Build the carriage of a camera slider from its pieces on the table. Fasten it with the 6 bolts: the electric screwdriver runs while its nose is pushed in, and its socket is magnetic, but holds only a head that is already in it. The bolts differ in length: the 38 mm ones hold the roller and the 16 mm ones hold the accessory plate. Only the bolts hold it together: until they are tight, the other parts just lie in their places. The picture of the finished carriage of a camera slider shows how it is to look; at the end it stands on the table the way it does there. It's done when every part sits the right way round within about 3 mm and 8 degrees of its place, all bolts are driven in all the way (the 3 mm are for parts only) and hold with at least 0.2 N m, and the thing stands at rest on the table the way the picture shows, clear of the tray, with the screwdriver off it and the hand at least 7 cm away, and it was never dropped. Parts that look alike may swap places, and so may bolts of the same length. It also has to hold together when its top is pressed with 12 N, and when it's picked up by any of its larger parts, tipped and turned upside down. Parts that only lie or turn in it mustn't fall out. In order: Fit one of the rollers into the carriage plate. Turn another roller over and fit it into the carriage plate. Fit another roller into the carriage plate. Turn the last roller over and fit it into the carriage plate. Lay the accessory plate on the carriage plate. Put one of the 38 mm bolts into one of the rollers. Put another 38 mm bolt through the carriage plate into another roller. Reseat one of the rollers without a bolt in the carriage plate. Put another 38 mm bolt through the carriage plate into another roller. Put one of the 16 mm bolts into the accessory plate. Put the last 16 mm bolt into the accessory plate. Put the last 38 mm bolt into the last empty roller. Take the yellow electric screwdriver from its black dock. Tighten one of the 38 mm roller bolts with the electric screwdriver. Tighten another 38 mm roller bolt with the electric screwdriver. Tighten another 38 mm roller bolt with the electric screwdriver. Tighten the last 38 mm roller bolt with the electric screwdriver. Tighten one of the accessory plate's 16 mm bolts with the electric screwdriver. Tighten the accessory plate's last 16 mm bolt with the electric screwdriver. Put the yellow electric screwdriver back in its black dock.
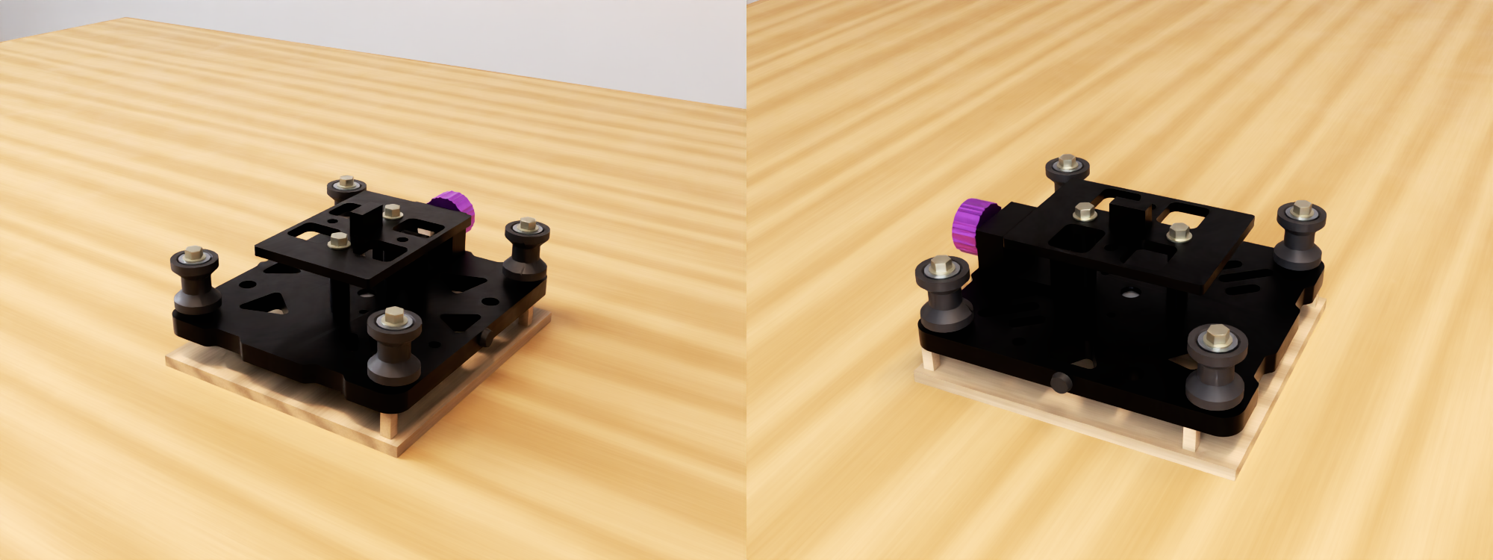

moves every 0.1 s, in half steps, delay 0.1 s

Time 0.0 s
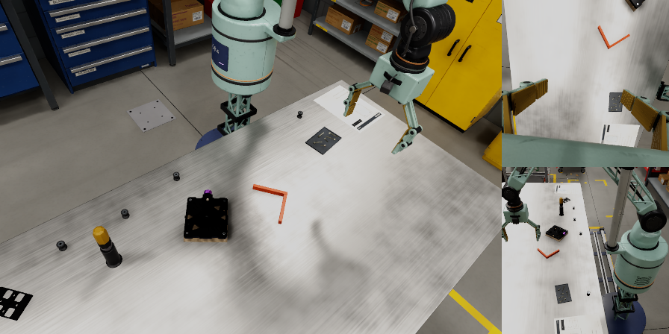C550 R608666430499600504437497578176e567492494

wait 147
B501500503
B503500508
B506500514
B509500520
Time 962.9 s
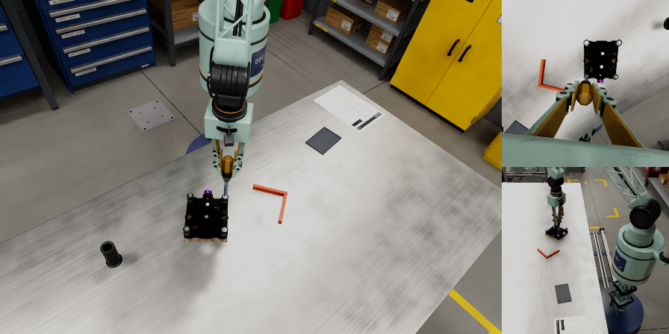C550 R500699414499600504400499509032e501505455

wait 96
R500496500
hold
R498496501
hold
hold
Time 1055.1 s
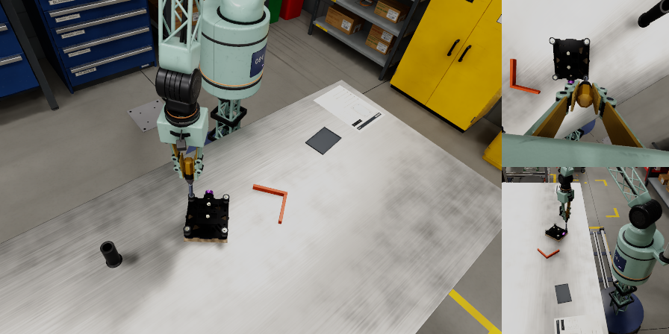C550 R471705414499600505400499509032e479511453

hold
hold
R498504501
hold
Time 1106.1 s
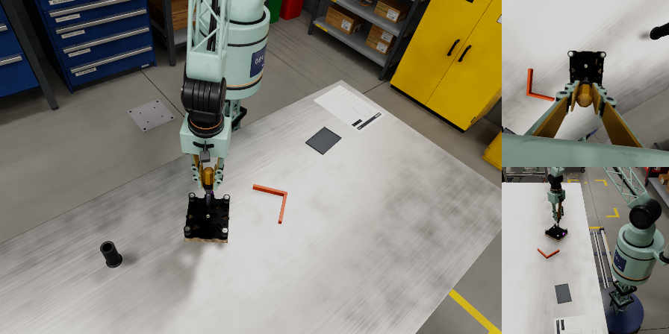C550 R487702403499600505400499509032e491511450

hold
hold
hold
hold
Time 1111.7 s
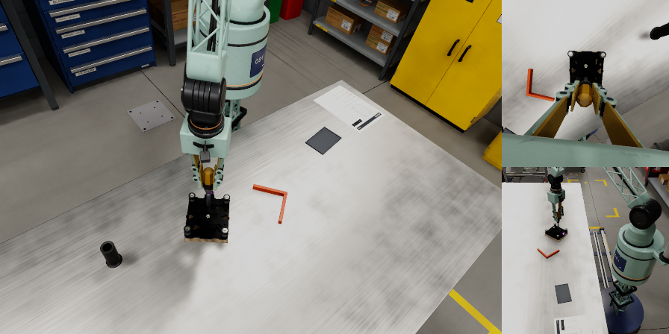C550 R486702403499600505400499509032e491511450

hold
hold
hold
hold
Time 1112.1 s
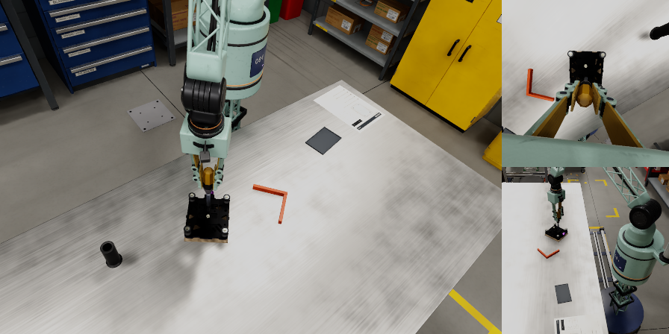C550 R487702403499600505400498509032e491511450

hold
hold
hold
hold
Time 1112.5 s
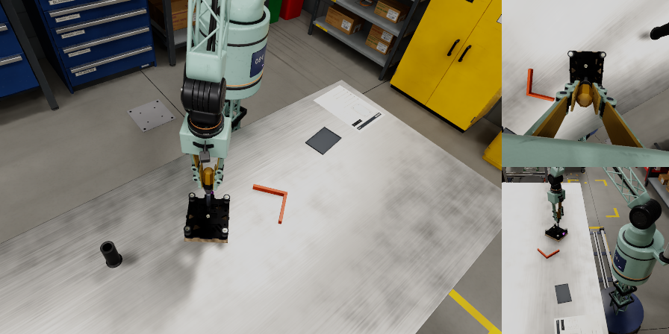C550 R487702403499600505400499509032e491511450

hold
hold
hold
hold
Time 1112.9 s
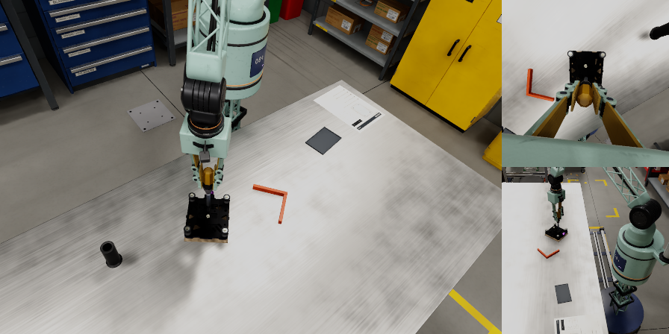C550 R486702403499600505400498509032e491511450

hold
hold
hold
hold
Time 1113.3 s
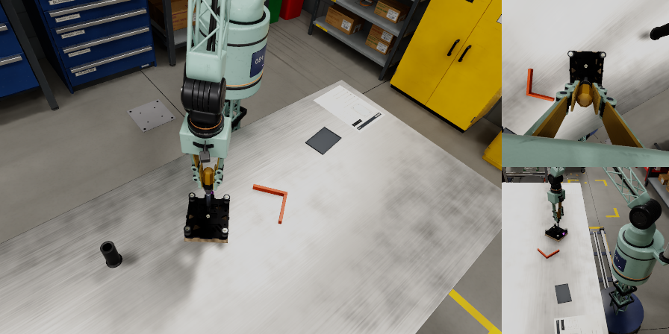C550 R487702403499600505400499509032e491511450

hold
hold
hold
hold
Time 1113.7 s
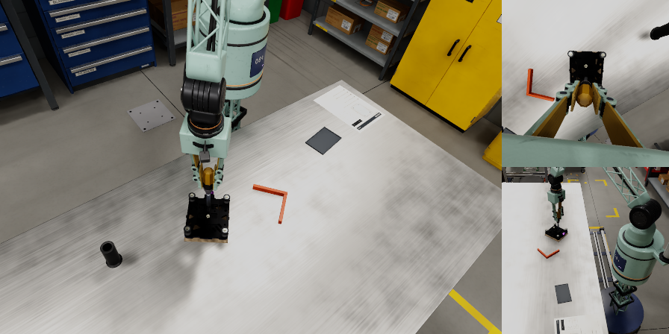C550 R486702403499600505400499509032e491511450

hold
hold
hold
hold
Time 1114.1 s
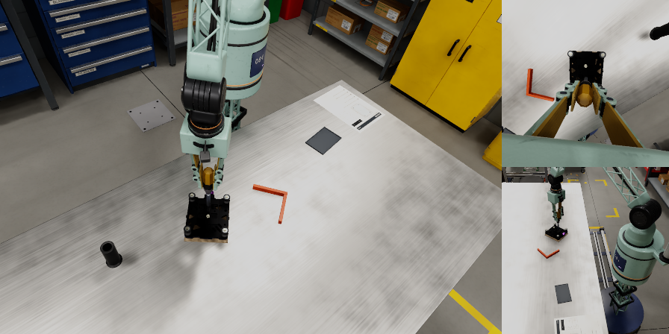C550 R487702403499600505400499509032e491511450

hold
hold
hold
hold
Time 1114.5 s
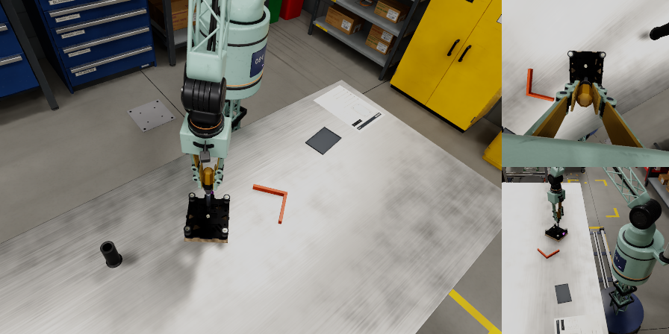C550 R486702403499600505400498509032e491511450

hold
hold
hold
hold
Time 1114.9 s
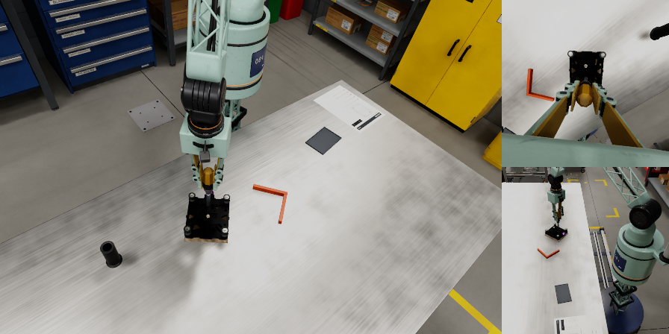C550 R486702403499600505400499509032e491511450

hold
hold
hold
hold
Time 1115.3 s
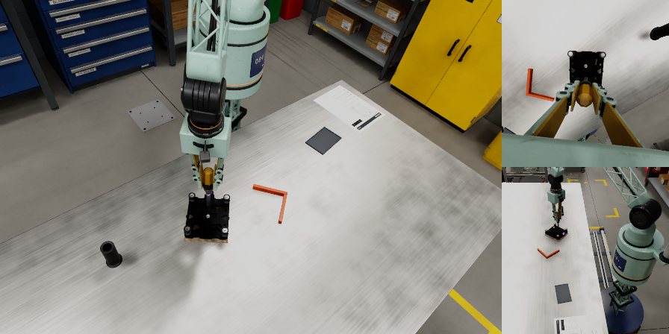C550 R486702403499600505400499508032e491511450

hold
hold
hold
hold
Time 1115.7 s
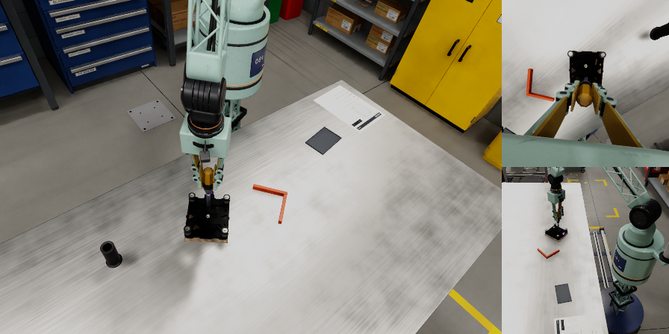C550 R486702403499600505400499509032e491511450

hold
hold
hold
hold
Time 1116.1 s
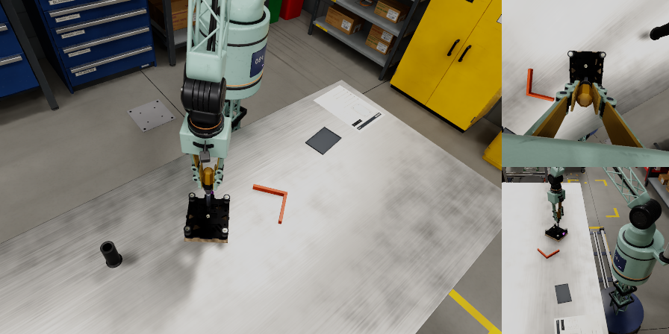C550 R486702403499600505400499509032e491511450

hold
hold
hold
hold
hold
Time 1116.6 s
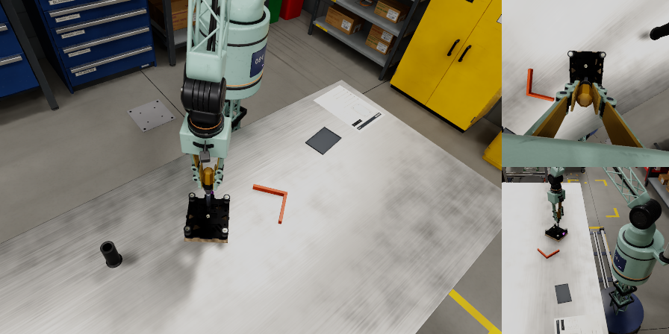C550 R486702403499600505400499509032e491511450

hold
hold
hold
hold
hold
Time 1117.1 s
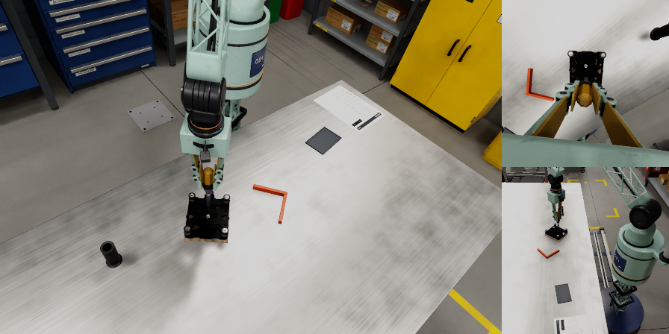C550 R486702403499600505400499508032e491511450

hold
hold
hold
hold
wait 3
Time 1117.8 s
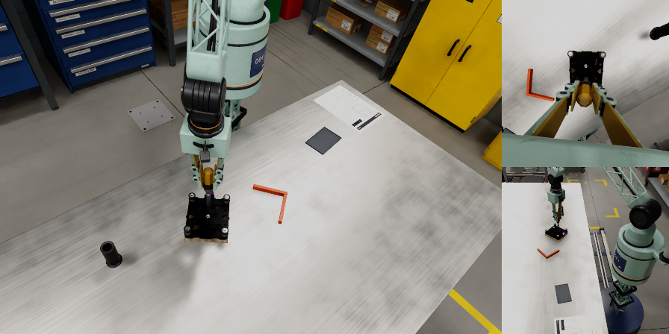C550 R486702403499600505400498509032e491511450

hold
hold
hold
hold
hold
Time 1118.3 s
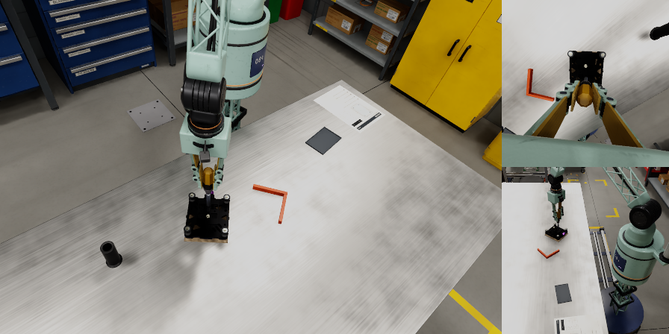C550 R486702403499600505400499509032e491511450

hold
hold
hold
hold
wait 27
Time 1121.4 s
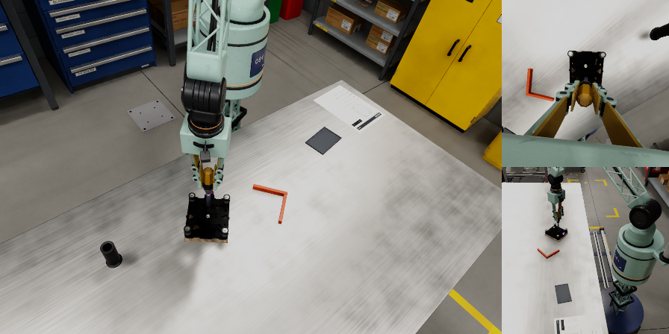C550 R486702403499600505400498508032e491511450

hold
hold
hold
hold
hold
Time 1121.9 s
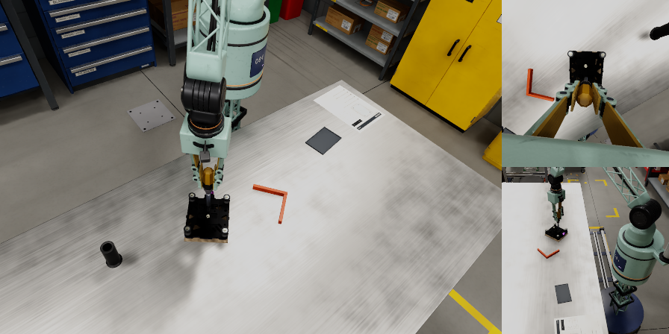C550 R486702403499600505400499509032e491511450

hold
hold
hold
hold
